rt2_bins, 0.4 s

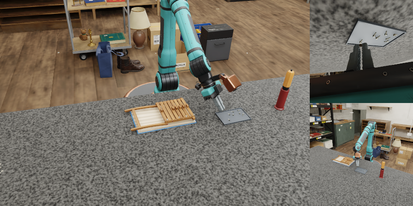R 641 -85 54, 57 22 -79, -35 94 1, 6. Base. Camera 1378 -928 855, -69 43 -58, 53 85 0

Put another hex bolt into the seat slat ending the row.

0 112 118 130 122 149 52 255 128 128 128
